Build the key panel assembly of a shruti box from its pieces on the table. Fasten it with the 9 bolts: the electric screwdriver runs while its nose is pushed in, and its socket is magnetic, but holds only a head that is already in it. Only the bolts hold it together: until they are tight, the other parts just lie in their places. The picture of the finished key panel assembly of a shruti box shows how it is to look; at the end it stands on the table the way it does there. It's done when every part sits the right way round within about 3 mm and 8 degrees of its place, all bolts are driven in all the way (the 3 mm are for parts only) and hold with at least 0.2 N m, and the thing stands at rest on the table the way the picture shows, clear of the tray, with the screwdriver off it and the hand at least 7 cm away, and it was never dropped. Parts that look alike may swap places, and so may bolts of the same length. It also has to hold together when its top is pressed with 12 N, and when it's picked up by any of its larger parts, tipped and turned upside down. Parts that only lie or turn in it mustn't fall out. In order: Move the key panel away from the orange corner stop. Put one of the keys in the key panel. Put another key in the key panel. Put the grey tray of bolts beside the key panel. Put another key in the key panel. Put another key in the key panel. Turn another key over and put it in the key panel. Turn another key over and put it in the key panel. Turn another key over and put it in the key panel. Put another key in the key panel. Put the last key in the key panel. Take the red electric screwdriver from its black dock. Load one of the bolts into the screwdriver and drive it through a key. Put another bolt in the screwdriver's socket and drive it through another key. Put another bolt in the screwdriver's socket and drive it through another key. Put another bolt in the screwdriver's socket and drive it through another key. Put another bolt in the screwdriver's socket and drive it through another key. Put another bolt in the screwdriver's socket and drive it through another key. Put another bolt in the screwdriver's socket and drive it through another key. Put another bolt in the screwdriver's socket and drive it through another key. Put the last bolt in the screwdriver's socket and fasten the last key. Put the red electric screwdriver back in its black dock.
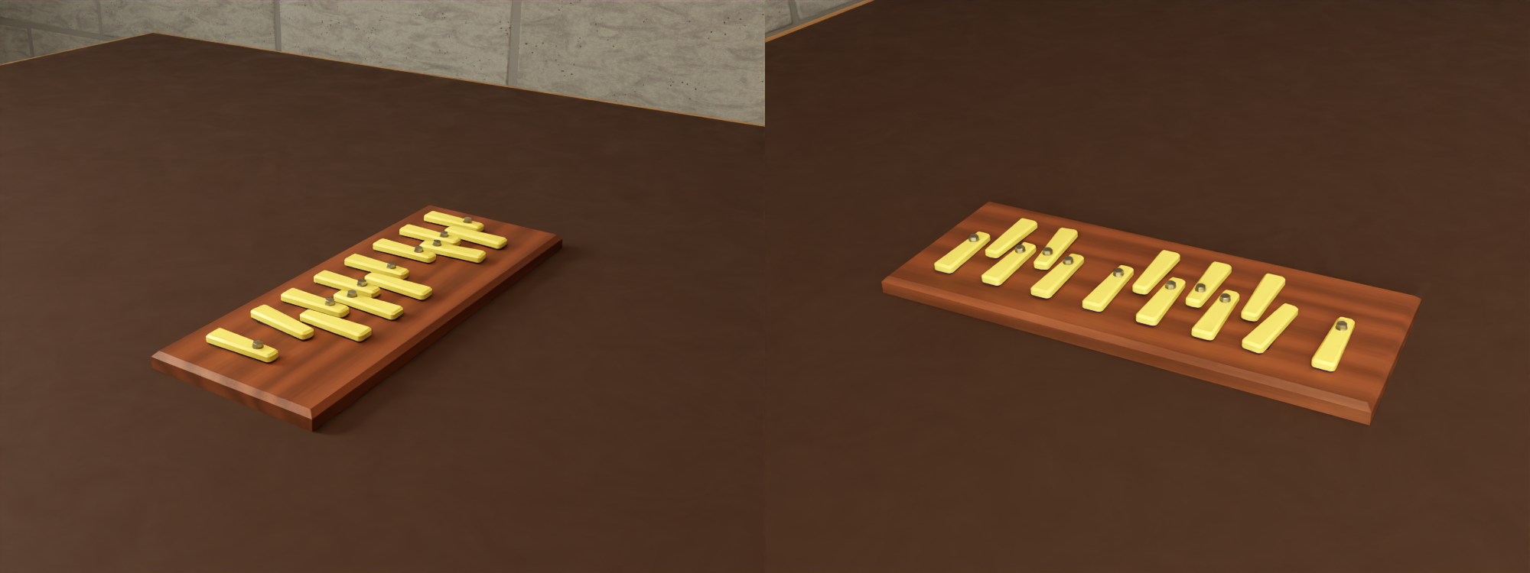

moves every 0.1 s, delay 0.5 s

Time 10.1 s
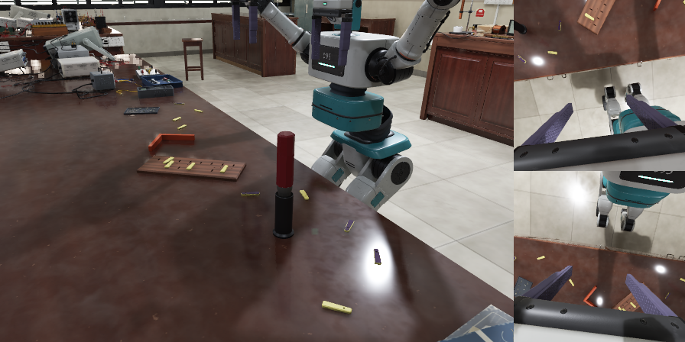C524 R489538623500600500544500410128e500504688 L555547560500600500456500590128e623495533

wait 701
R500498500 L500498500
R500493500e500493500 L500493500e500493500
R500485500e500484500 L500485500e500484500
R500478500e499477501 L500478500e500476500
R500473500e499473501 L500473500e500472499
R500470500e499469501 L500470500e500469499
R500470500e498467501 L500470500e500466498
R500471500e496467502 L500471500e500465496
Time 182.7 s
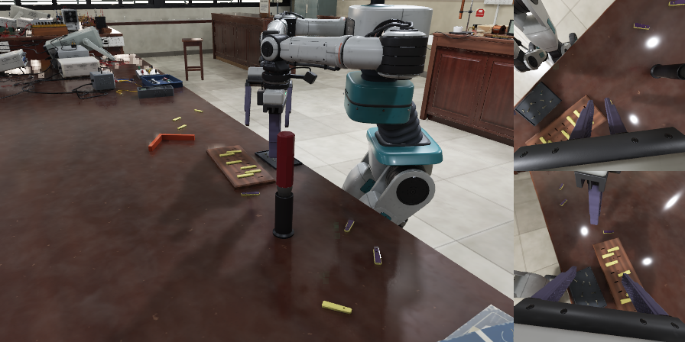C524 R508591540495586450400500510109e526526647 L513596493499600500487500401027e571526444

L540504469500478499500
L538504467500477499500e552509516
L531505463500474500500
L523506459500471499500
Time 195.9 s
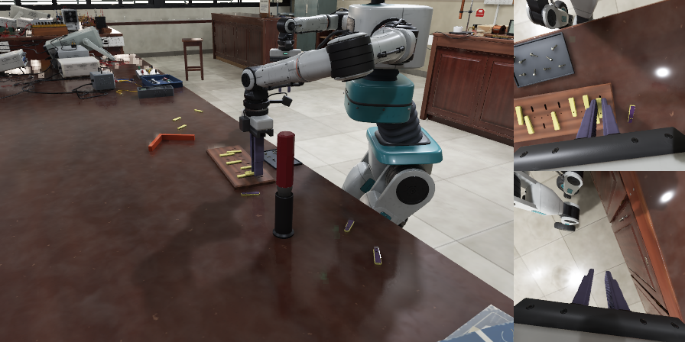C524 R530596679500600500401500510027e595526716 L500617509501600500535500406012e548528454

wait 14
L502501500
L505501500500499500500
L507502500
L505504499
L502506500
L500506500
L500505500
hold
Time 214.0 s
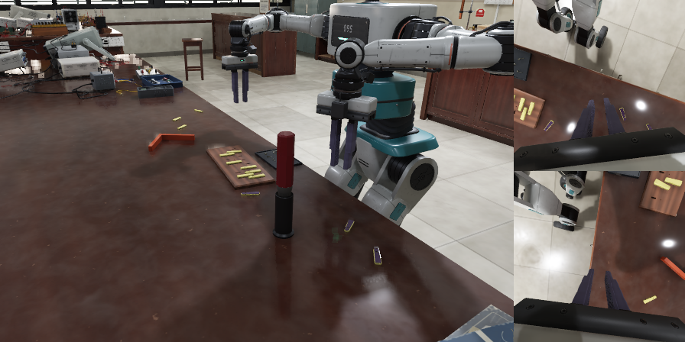C524 R484596631500600500411500454027e518524698 L553597474500600501581500442023e626525453

R504500512500503500500 L489500504500503500500 B500500507
R504500512500503500500 L489500504500502500500
R503500511 L490500504500502500500
R502500507500501500500 L493500503500502500500
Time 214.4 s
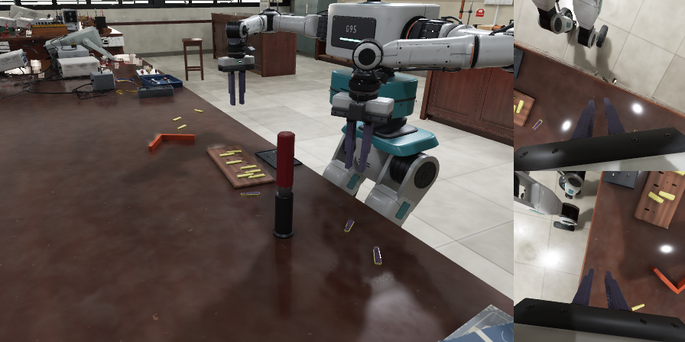C524 R482596624500600500414500448027e512525692 L561597471500600501585500447023e634524454

R501500504500501500500 L496500502
hold
hold
hold
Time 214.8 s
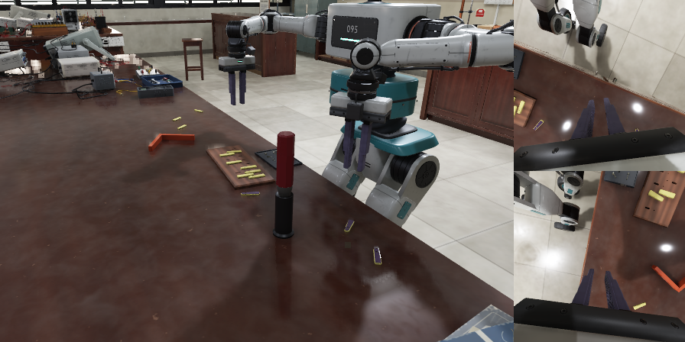C524 R482596626500600500413500450027e513526694 L559597472500600501584500446023e632523454

hold
hold
hold
hold
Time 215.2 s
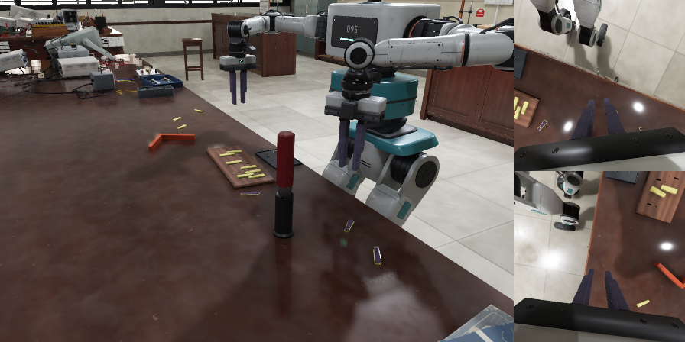C524 R483596628500600500413500451027e515526696 L557597473500600501583500444023e630523454

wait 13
R499500500 L499500500
R495501501500502500500 L495501501500502500500
R490503501500505500500 L488503502500505500500
R480506502500510500500 L477505504500509500500
R470508503500514500500 L467507506500513500505
R462510504500518500500 L458509508500517500500
R458511504500520500500 L453511508499519501500
R455512504500521500500 L451512508499519501500
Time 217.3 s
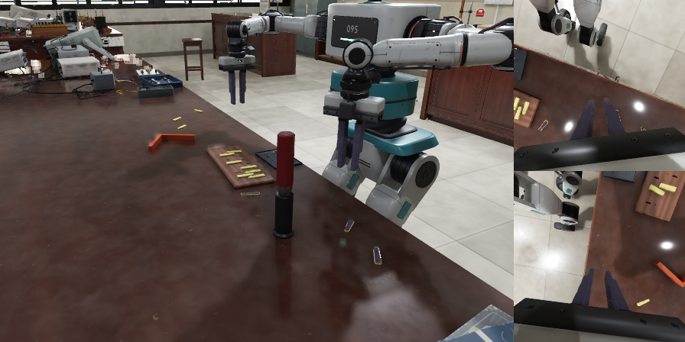C524 R481596628500600500412500453027e515526695 L555597473500600501582500442023e629523454

R453513503500522501500 L451513508500520501503
R452513503500522501500 L451513507500520501500
R453513504500522501500 L451512506500519501500
R453512504500522502500e481502471 L451512507500519501500
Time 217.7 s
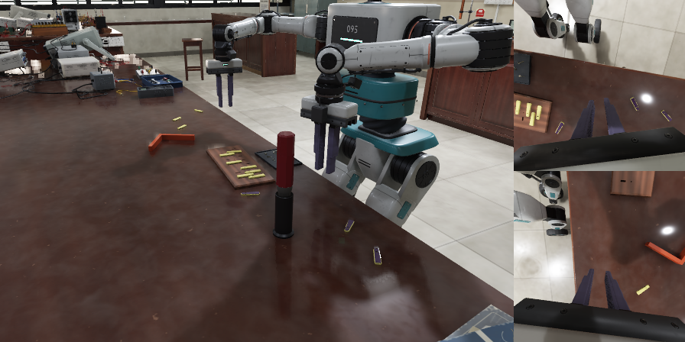C524 R470599629500600500404500471027e511526692 L542600476501600501570500429023e614523455

R453512503501521502500 L451512508499520502500
R458512503500519501500 L455511507499518502500
R467512503500516501500 L461511506499515501500
R480510502500510501500 L475510503499510501500
